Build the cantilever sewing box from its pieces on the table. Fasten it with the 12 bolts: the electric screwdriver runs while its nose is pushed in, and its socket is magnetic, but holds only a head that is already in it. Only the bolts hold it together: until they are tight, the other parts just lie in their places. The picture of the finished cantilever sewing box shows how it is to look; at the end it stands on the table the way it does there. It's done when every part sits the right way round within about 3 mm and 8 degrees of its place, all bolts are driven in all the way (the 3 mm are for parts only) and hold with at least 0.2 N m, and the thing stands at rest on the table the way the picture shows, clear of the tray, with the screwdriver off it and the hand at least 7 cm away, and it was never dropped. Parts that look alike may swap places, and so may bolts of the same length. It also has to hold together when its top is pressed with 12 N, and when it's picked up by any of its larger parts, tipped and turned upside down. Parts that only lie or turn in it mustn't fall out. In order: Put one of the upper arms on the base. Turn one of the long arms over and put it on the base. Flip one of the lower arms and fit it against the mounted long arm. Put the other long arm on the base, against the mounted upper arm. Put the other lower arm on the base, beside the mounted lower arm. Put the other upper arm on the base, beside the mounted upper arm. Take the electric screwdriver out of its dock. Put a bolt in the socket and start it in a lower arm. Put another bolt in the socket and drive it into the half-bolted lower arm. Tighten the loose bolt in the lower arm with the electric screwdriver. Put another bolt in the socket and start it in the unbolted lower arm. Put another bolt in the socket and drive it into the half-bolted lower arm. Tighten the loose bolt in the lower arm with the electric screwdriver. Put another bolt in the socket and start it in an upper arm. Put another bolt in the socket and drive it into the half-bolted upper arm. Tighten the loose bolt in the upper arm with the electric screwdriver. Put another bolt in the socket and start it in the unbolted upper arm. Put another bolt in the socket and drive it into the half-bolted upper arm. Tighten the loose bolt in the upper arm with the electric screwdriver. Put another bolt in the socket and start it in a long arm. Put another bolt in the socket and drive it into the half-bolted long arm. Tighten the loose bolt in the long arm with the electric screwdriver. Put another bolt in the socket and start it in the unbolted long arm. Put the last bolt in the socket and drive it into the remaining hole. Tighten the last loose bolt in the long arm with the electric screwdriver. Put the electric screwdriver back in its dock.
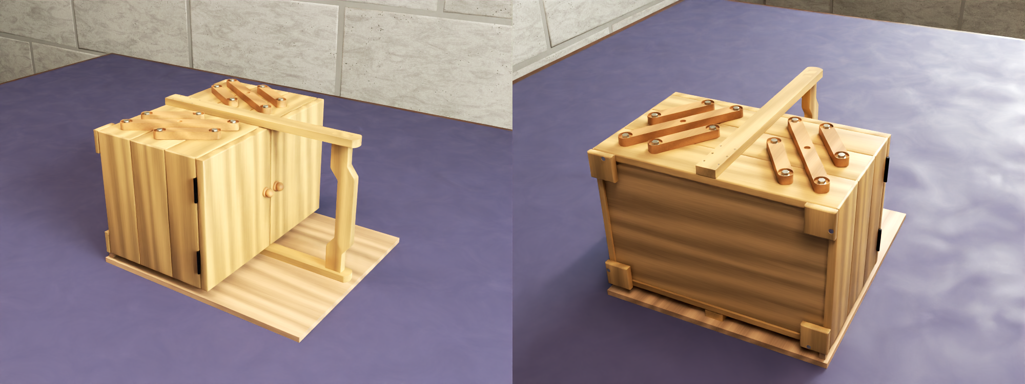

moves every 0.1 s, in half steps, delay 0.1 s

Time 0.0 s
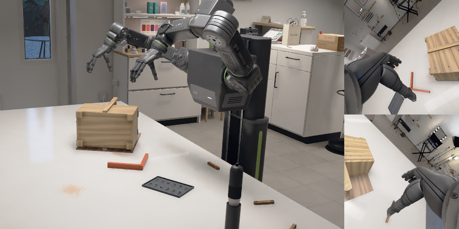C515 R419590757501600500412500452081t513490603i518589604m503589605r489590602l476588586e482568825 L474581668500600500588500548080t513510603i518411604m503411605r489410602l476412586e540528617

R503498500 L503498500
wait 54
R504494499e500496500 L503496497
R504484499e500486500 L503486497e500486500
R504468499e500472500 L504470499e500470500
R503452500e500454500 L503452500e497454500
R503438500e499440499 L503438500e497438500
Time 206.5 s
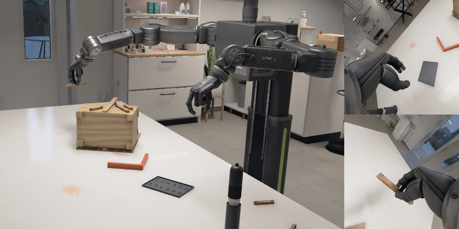C515 R395605744500600500421500561007t511527605i520548605m505547606r492536547l482535543e478548770 L527591586500600499595500532028t512481604i520440605m506440605r492467555l482467550e624550602

B499565500
B500562500
B500558500
B499554500
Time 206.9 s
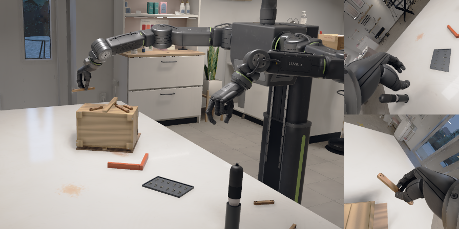C515 R409604720500600500421500561007t511528605i519548605m505547606r492536547l482535543e491548747 L540591562500600500595500532028t512481604i520440605m506440605r492467555l482467550e637550578

B499549500
B500544500
B500537500
B500530500
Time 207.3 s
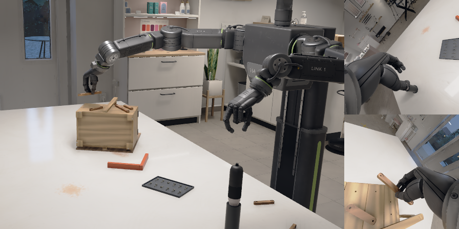C515 R418604703500600500421500561007t511528605i519548605m505547606r492536547l482535543e501548730 L550591545500600500595500532028t512481604i520440605m506440605r492467555l482467550e647550561

B500523500
B500515500
B500507500
hold
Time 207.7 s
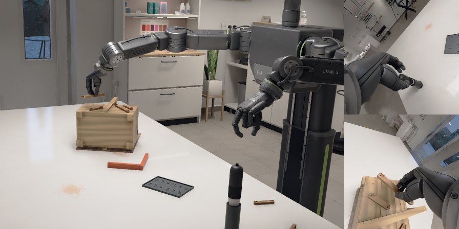C515 R422604697500600500421500561007t511528605i519548605m505547606r492536547l482535543e504548724 L553591539500600500595500532028t512481604i520440605m506440605r492467555l482467550e650550555

hold
hold
hold
hold
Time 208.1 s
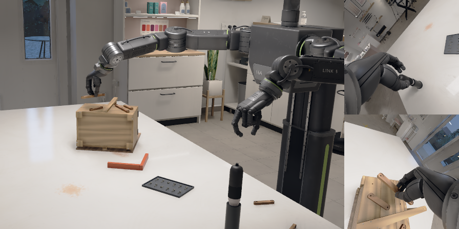C515 R421605697500600500421500561007t511528605i519548605m505547606r492536547l482535543e504548724 L553591539500600499595500532028t512481604i520440605m506440605r492467555l482467550e650550555

hold
Rm500492496
hold
hold
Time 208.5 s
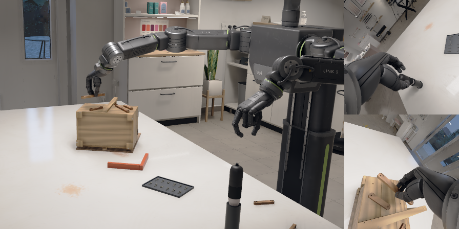C515 R421605697500600500421500561007t511527605i519548605m506547606r492536547l482535543e504548724 L553591539500600499595500532028t512481604i520440605m506440605r492467555l482467550e650550555

Rm499493497
hold
hold
hold
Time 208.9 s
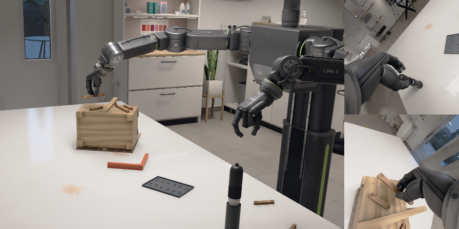C515 R421605697500600500421500561007t511527605i519548605m505547606r492536547l482535543e504548724 L553591539500600499595500532028t512481604i520440605m506440605r492467555l482467550e650550555

Rm500492496
R504504502
R506512500
R504522499
R504528499m499493497
R504526499
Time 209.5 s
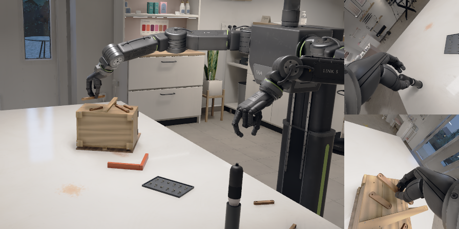C515 R422608697500600500421500561007t511527605i519548605m506547606r492536547l482535543e504549723 L553591539500600499595500532028t512481604i520440605m506440605r492467555l482467550e650550555

R504522499
Rt501513496
hold
Rm500492496
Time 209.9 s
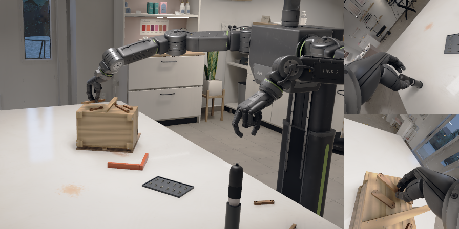C515 R422611696500600500421500561007t511527605i519548605m505547606r492536547l482535543e504551723 L553591539500600499595500532028t512481604i520440605m506440605r492467555l482467550e650550555

hold
hold
hold
hold
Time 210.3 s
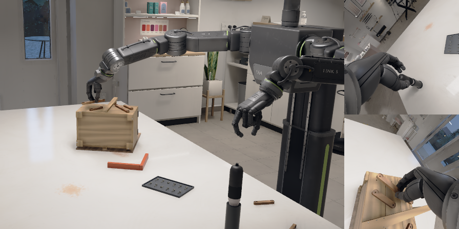C515 R422611696500600500421500561007t511527605i519547605m507547606r492536547l482535543e504551723 L553591539500600499595500532028t512481604i520440605m506440605r492467555l482467550e650550555

R503500503
hold
Ri499495498
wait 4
Rm498492496
hold
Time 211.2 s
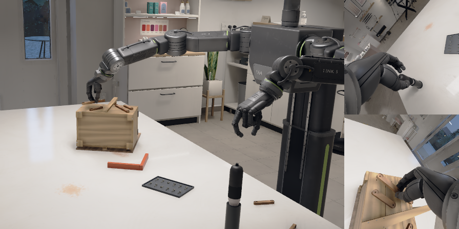C515 R422611696500600500421500561007t511527605i519547605m506547606r492536547l482535543e504551723 L553591539500600499595500532028t512481604i520440605m506440605r492467555l482467550e650550555

hold
Ri500495498
hold
hold
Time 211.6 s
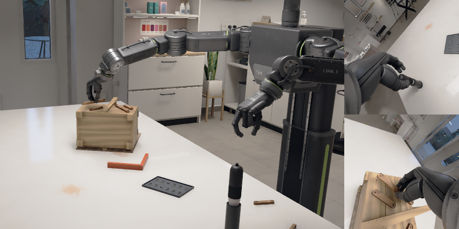C515 R422611696500600500421500561007t511527605i520547605m505547606r492536547l482535543e504551723 L553591539500600499595500532028t512481604i520440605m506440605r492467555l482467550e650550555

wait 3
Rt502514496
hold
hold
Rt501514496
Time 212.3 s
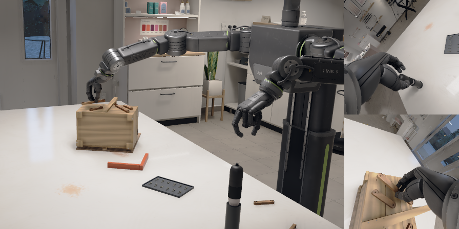C515 R422611696500600500421500561007t512527605i520548605m505547606r492536547l482535543e504551723 L553591539500600499595500532028t512481604i520440605m506440605r492467555l482467550e650550555

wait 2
R501500501
R501502501501500499500
R501504501
R501506501503498497500
